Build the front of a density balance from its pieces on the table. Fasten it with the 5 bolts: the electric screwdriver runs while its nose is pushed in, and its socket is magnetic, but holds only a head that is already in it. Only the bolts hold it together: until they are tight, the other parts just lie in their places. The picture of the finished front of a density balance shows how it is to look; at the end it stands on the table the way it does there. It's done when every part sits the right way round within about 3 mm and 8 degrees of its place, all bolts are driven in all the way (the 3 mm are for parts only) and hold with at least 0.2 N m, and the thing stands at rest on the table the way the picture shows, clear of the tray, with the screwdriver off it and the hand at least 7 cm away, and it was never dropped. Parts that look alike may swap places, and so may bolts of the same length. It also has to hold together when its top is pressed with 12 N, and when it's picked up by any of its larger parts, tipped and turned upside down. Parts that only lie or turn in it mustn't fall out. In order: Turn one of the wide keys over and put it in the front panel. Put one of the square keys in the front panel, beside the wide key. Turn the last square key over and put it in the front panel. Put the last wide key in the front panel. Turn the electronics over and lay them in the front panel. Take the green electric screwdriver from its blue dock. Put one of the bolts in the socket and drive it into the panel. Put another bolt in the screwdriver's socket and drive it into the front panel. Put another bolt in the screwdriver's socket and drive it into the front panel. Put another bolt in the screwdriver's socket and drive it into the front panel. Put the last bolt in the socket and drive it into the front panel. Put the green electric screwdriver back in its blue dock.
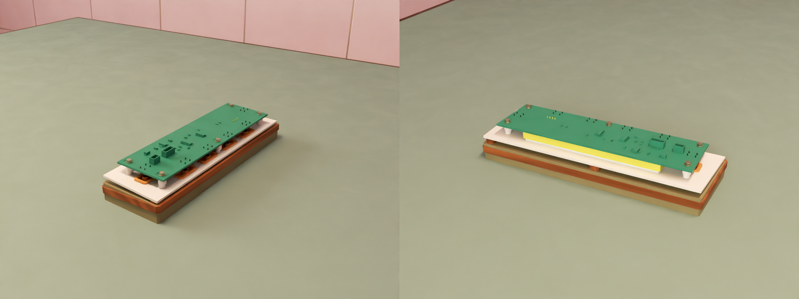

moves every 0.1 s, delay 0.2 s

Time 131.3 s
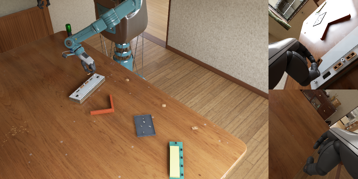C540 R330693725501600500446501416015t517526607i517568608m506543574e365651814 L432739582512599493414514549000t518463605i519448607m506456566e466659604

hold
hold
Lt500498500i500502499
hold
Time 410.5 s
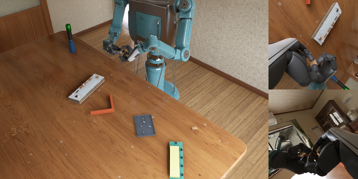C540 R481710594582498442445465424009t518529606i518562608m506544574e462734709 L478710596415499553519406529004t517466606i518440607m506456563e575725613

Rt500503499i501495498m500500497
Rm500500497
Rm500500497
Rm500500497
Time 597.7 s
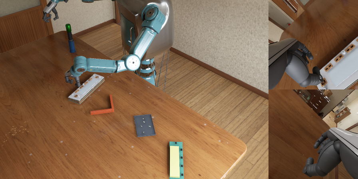C540 R355698679500600500424500435018t517523606i517570608m506543574e410680749 L411738550501600500584499446014t517474606i517432608m507456575e495704558

hold
hold
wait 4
B500505503
B499515508
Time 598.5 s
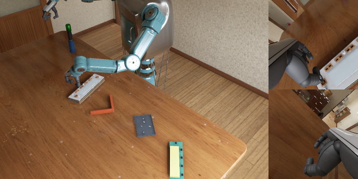C540 R355697679500600500424500435018t517523606i517570608m506543574e409680749 L411738550501600500584499446014t517474606i517432608m507456575e495704558

B497528515
B496540521
B495549526
B494556530
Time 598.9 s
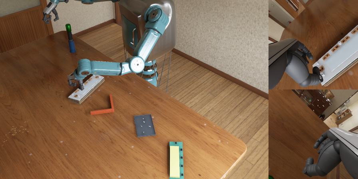C540 R359697667500600500427500432018t517523606i517570608m506543574e411680741 L420738540501600500586499449014t517474606i517432608m507456575e501704552

B493560533
R501499499 B493562534
B493561533
B494557531
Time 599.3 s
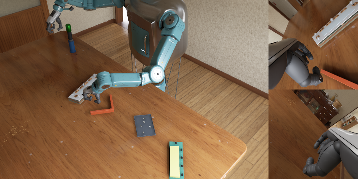C540 R373697636500600500432500426018t517523606i517570608m506543574e419680711 L444738514501600500590499457014t517474606i517432608m507456575e526704531

B495551528
B495543524
B496532518
B498520512
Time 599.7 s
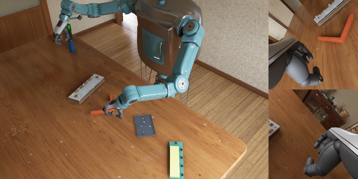C540 R394696597500600500441500420018t517523606i517570608m506543574e430680679 L477738483500600500594500466014t517474606i517432608m507456575e554704511

B500509505
hold
hold
hold
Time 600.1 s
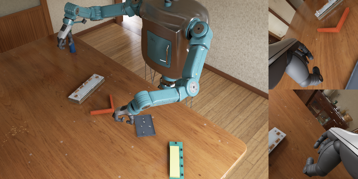C540 R400696587500600500443500418018t517523606i517570608m506543574e436680667 L487738476500600500595500469014t517474606i517432608m507456575e566704504

hold
hold
hold
hold
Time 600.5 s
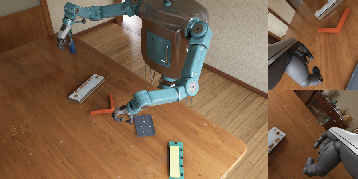C540 R400697587500600500443500418018t517523606i517570608m506543574e436680668 L487738476501600500595499469014t517474606i517432608m507456575e566704504

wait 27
Li500500501
Lt500504506i499494508m499500507
Lt501515515i500482516m498493526
Lt500527517i501469515m498468545
Lt501531511i503470507m498444542
Lt499523503i505482501m499450524
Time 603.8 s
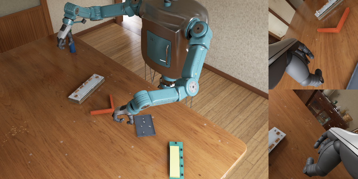C540 R400696587500600500443500418018t517523606i517570608m506543574e436680668 L487738476501600500595499469030t518482617i516420621m506455592e566704504

Lt498512499i504492499m501466506
Lt497506499m501485500
hold
Lm500497499
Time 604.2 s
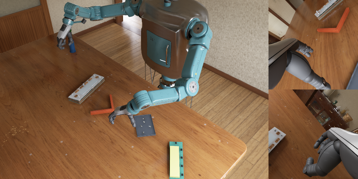C540 R400696587500600500443500418018t517523606i517570608m506543574e436680668 L487738476501600500595499469096t517510624i521394624m504399626e566704504

hold
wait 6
L502499499
L511494494500499500500
L522488488500497499500t500497501i500503501m500503500
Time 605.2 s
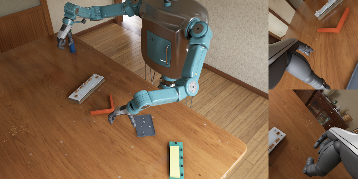C540 R400696587500600500443500418018t517523606i517570608m506543574e436680668 L487738476501600500595499469096t515512623i522394624m504394625e566704504

L533484482501496499500t500492501i500508501m500509500
L540485478501496499500t500489501i500512501m500513500
L545490475501496498500t500488501i500509500m500513501
L546494474501495498500t500488500i500506498m500513500
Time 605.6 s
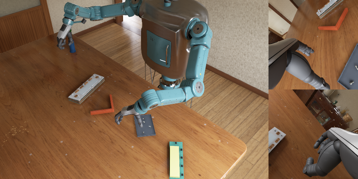C540 R400696587500600500443500418018t517523606i517570608m506543574e436680668 L495734471501600501596499473096t515509624i521398626m504397625e572703502

L546498474500495498500t500494500i500507499m500505500
L545500474500496498500t500496500i500504500m500505500
L545502474501496498500t500499500i500501500m500501500
L545503475501495499500t500490500i500505500m500504500
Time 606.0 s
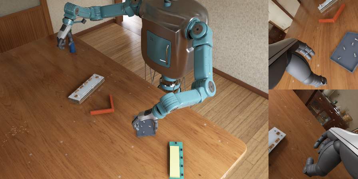C540 R400696587500600500443500418018t517523606i517570608m506543574e436680668 L518731460504600501598496480068t515495624i521411625m504412625e585702499

L545506476500495499500t501477498i499514500m500508499
L543509476500495498500t502465494i499523498m500513498
L537511479500496498500t500506500i500498500m500498500
L530511483500497499500t499517501
